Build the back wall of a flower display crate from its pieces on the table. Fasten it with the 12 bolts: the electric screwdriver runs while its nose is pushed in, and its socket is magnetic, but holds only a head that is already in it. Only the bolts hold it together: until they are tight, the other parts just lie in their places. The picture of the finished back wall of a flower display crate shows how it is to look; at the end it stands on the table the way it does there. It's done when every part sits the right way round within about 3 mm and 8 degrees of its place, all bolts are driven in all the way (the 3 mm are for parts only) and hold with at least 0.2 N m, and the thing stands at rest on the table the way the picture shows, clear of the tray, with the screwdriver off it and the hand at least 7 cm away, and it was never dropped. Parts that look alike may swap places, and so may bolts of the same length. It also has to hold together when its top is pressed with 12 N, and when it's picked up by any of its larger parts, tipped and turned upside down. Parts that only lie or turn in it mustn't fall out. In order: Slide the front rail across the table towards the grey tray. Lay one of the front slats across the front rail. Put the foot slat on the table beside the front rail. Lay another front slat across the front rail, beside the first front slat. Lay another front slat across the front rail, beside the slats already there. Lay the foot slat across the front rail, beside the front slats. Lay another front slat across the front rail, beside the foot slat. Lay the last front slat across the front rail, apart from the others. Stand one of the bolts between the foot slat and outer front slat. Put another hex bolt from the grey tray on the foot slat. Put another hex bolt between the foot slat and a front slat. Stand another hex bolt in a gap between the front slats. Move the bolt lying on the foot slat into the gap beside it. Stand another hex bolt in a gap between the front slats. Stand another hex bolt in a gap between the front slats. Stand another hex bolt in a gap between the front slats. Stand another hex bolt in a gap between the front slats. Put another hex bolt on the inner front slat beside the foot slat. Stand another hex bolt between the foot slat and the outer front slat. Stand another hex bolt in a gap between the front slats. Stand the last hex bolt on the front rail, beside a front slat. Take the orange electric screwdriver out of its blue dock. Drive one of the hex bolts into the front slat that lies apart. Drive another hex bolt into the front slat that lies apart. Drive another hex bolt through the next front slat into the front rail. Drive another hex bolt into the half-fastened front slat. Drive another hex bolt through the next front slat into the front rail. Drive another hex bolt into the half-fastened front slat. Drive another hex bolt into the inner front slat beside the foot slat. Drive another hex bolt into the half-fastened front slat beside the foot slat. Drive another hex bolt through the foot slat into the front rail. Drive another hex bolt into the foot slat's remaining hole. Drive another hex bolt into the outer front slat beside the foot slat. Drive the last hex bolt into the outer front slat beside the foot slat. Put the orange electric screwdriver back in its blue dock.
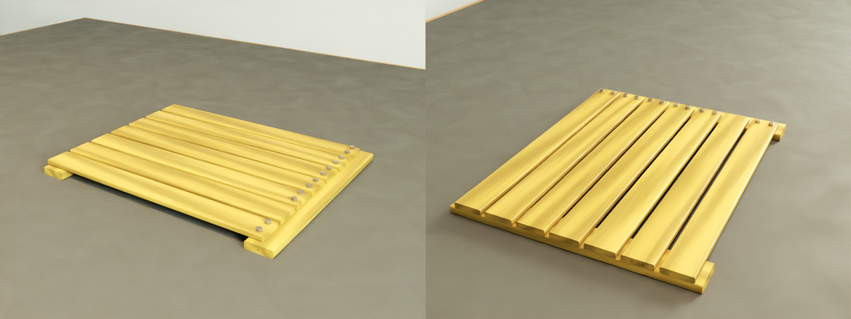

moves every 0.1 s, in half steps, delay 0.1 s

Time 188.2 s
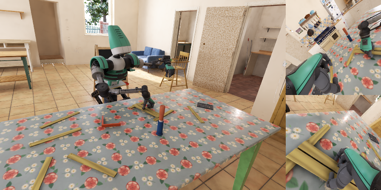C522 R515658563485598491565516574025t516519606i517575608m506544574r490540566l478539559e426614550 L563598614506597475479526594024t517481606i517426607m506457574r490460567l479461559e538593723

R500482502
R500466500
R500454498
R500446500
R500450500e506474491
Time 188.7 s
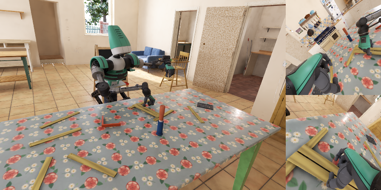C522 R515652563485599491565516574025t516519607i517574608m506544574r490540566l478539559e427611550 L563598614506597475479526594024t517481606i517426607m506457574r490460567l479461559e538593723

R500462500
R500478500
hold
hold
hold
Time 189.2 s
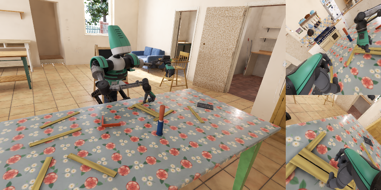C522 R515644563485599491565516574025t516519607i517574608m506544574r490540566l478539559e427607548 L563598614506597475479526594024t517481606i517426607m506457574r490460567l479461559e538593723

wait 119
R498496498
R493492495500504498500
R487482486501510496500
R479472478503516493500
R469460468502522489500
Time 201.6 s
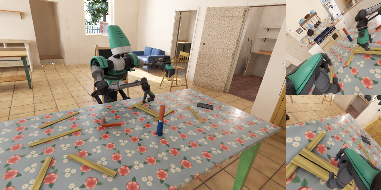C522 R514642562486599492568515572025t516519607i517574608m506544574r490540566l478539559e425607547 L564598614506597475479526594024t517481606i517426607m506457574r490460567l479461559e538593723

R461454459501528487500
R456450456503532487500
R456448456505534487500
R458446456505534485500
R458444456503534485500
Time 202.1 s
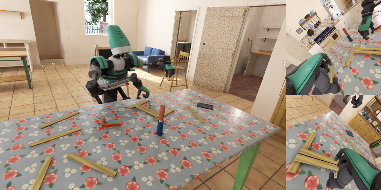C522 R505630552496600497586505552025t516519607i517574608m506544574r490540566l478539559e408606542 L563598614506597475479526594024t517481606i517426607m506457574r490460567l479461559e538593723

R456444456503532487500
R456448456503532487500
R458450456505534485500
R458448456505534485500e431472502
R456446456503532487500
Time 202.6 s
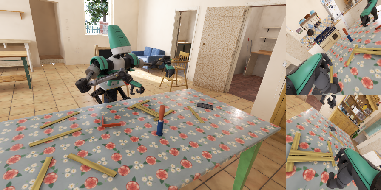C522 R493614539512599499597489519025t516519607i517574608m506544574r490540566l478539559e389602540 L563598614506597475479526594024t517481606i517426607m506457574r490460567l479461559e538593723

R456444456503532487500
R459448460503530487500
R466454466504526489500
R476464474502520491500
R484476481501514494500
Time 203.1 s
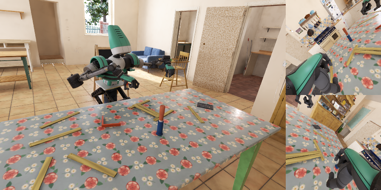C522 R483601528523597498597477492025t516519607i517574608m506544574r490540566l478539559e374595542 L563598614506597475479526594024t517481606i517426607m506457574r490460567l479461559e538593723

R491488488499508496500
hold
R498498500
hold
hold
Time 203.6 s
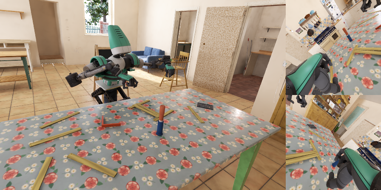C522 R481598526525597496596475487025t516519607i517574608m506544574r490540566l478539559e371593543 L563598614506597475479526594024t517481606i517426607m506457574r490460567l479461559e538593723

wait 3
B500501501
B501506510
B502517526
B502528543
B503536556
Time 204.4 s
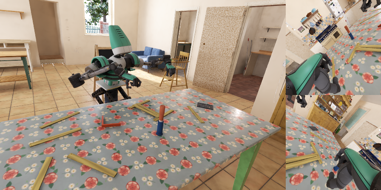C522 R491599531526597498596474492025t516519607i517574608m506544574r490540566l478539559e377593543 L568598623508597476475525593024t517481606i517426607m506457574r490460567l479461559e538593729

B503540563
R500498502 B503540562
B502535554
B502526541
B501515524
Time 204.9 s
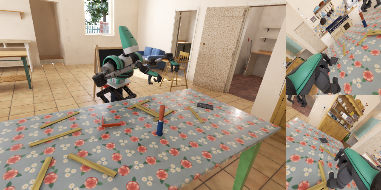C522 R532598565525597503596475513025t516519607i517574608m506544574r490540566l478539559e418593551 L589599671512597477455526586024t517481606i517426607m506457574r490460567l479461559e536593767

B503507513
R496502491502500500500 B509506518
B518512534
R509502504 B525518549
B530522558
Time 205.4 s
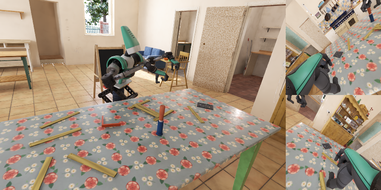C522 R549598576525597506594474522025t516519607i517574608m506544574r490540566l478539559e437593553 L595598687515597479447526581024t517481606i517426607m506457574r490460567l479461559e533593779

B531523562
B529522560
B525518551
B519513537
B510507520
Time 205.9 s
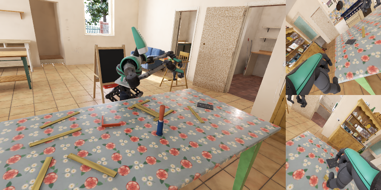C522 R588598606522597510588475541025t516519607i517574608m506544574r490540566l478539559e483593560 L610599725518597482432526568024t517481606i517426607m506457574r490460567l479461559e530593801

hold
hold
hold
hold
hold
